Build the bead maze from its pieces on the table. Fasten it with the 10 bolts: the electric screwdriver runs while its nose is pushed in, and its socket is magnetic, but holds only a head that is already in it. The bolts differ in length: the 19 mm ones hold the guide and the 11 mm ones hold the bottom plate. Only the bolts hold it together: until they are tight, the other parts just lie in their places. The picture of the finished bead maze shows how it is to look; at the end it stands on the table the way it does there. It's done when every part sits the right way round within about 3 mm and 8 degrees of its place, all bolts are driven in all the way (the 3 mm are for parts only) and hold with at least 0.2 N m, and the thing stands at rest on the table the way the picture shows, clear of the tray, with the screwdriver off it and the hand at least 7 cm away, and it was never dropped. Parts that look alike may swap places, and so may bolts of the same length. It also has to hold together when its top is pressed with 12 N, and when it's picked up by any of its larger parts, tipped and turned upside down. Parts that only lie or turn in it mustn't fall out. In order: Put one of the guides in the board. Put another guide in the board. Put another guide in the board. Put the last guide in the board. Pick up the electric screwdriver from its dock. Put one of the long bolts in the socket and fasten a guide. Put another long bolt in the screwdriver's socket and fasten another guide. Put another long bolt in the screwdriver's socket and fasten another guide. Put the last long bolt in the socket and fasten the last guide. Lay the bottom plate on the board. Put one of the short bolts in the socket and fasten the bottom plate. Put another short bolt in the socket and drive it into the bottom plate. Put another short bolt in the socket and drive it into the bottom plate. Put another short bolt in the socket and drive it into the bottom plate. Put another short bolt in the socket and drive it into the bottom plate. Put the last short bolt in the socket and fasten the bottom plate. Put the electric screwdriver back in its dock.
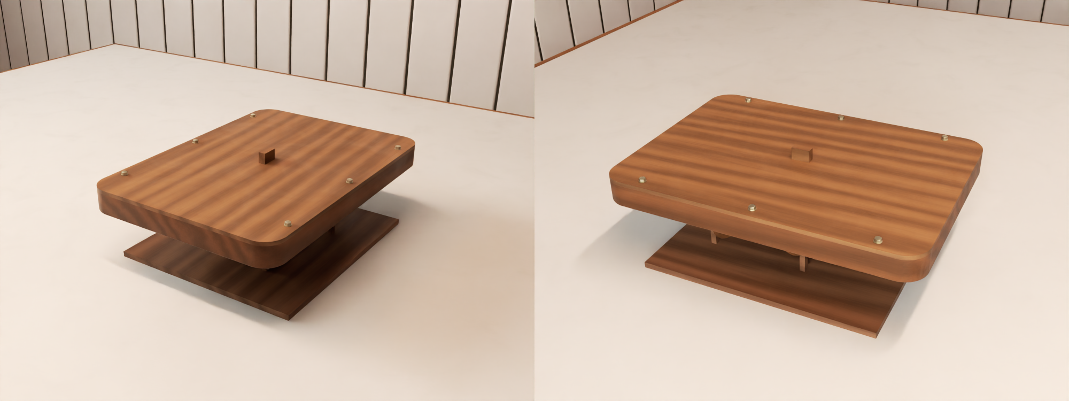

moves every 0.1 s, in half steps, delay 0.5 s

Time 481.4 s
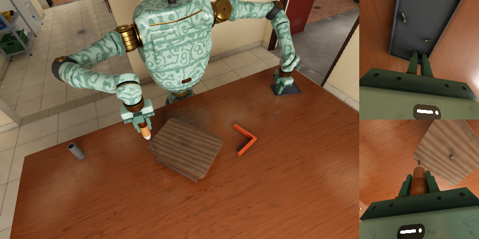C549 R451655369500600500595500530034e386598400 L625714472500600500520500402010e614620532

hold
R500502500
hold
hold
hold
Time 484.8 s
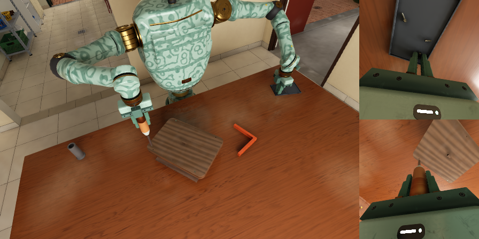C549 R451647369500600500595500530034e386595400 L625714472500600500520500402011e614620532

hold
hold
hold
hold
R500504502
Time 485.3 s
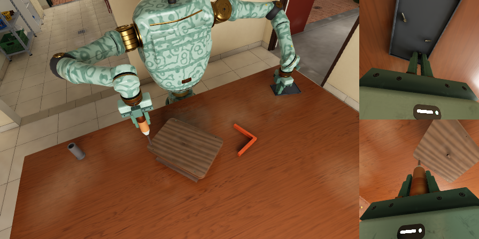C549 R451647369500600499595500530034e386595400 L625714472500600500520500402011e614620532

R498514502
R496522500
R498524498
R500520498
R502514500
R502508502
R502504502
R500502502
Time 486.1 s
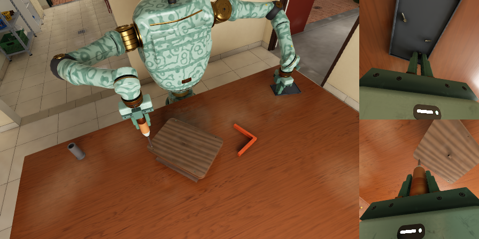C549 R451651369500600499595500530034e386597400 L625714472500600500520500402011e614620532

R500502502
hold
R500500500
R500502500
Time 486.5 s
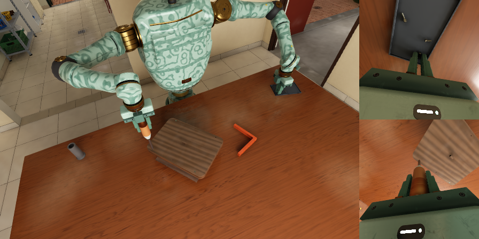C549 R451654369500600499595500530034e386598400 L625714472500600500520500402010e614620532

R500502500
R500500502
hold
hold
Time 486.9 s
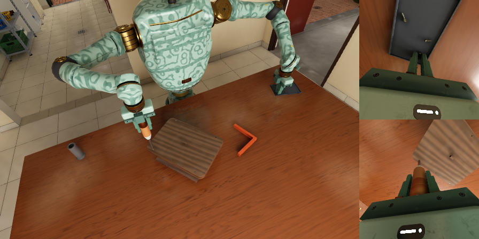C549 R451655369500600499595500530034e386598400 L625714472500600500520500402010e614620532

R500498500
hold
hold
hold
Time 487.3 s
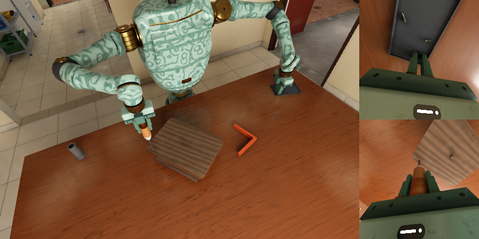C549 R451655369500600499595501530034e386599400 L625714472500600500520500402010e614620532

R500502502
R500506502
R500508500
R500508500
R500508500
hold
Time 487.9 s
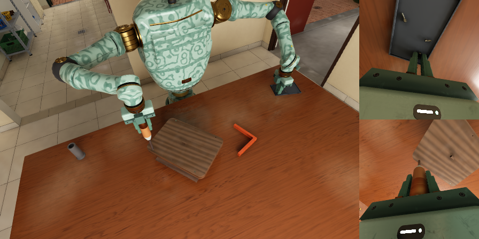C549 R451656369500600499595500530034e386599400 L625714472500600500520500402010e614620532

hold
hold
hold
hold
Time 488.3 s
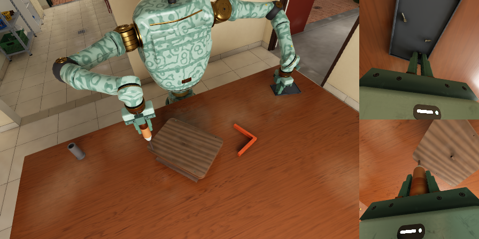C549 R451657369499600499595501530034e386599400 L625714472500600500520500402011e614620532

hold
R500506500
hold
hold
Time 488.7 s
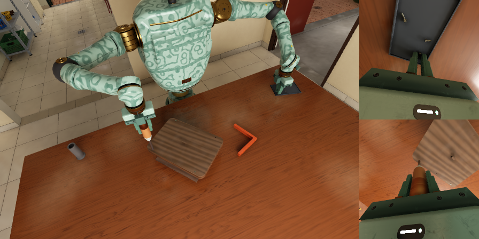C549 R451657369499600499595501530034e386599400 L625714472500600500520500402011e614620532

hold
R500506500
hold
L498502500
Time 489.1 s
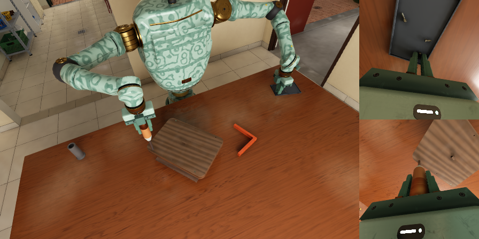C549 R451657369499600499595501530034e386599400 L625714472500600500520500402011e614620532

R500506500
L498502500500500500497
hold
R500506500 L500502500500500500497
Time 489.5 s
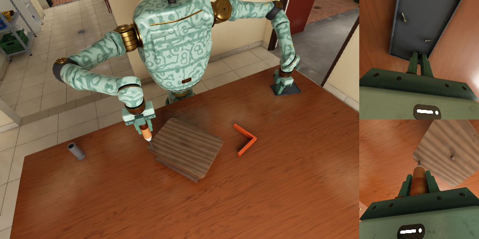C549 R451657369499600499595501530034e386600400 L625714472500600500520500402011e614620532

hold
R500506500
R500508500 L500490500
L500474500
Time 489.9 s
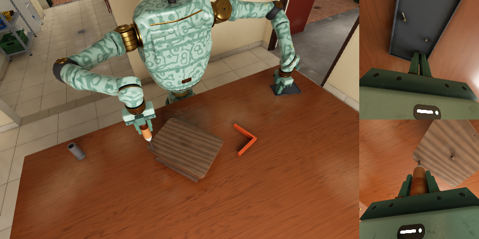C549 R451657369499600499595501530034e386600400 L625714472500600500520500402005e614620532

L496456496500498500507
L489446491500494502500
L475452486499476506500
L460466480501452510500
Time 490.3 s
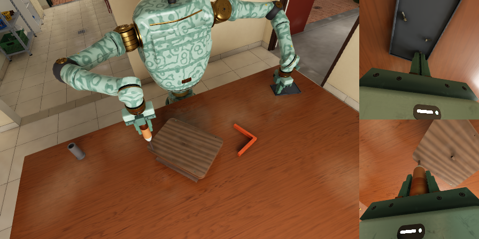C549 R451658369499600499595501530034e386600400 L625714472500600500520500402002e614620532

L445474467501430514500
R500508500 L432476456503416516500
L420478449502410518500
L416478448502406518500
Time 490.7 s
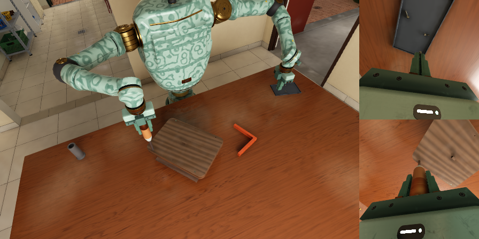C549 R451658369499600499595501530034e386600400 L622704470499600500527500404003e614615534

L412478450506406521500
L410474452514406527500e503518468
R500508500 L412476452515410531500
R500506500 L412476448517410534500
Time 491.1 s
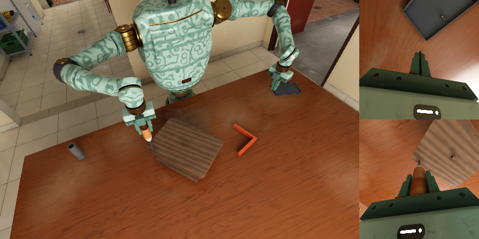C549 R451658369499600499595501530034e386600400 L611700463490600498569505428003e614617532

L412478448519410534500
L414476448521410534500
R500508500 L412476450525414536500
L414478454531420539500
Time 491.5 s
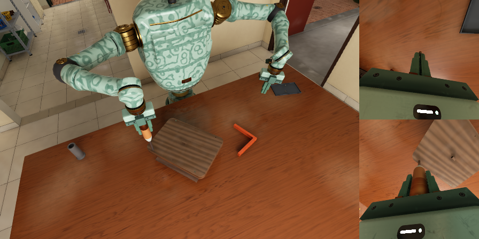C549 R451658369499600499595501531034e386600400 L593695452477597493597522487003e615621526

L414480452534422543500
L412480448536420545500
L416482450534426543500
L424482455533436539500
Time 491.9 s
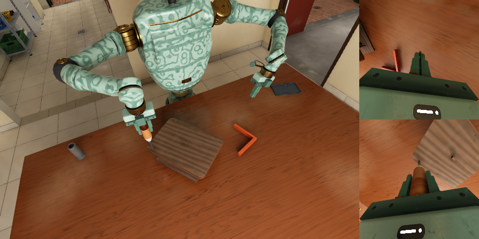C549 R451658369499600499595501530034e386600400 L572689440459590486571542557003e614627517

L422484455528448541500
L414488450524460544500
L410492448522466546500
L414494448520470544500
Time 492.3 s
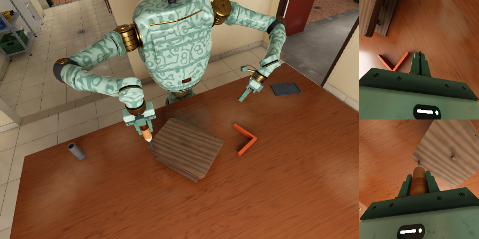C549 R451658369499600500595501530034e386600400 L554686430442579479516536592003e613633508

L430498456515474535500
L447502465512480527500
L470502479507488517500
L487502491
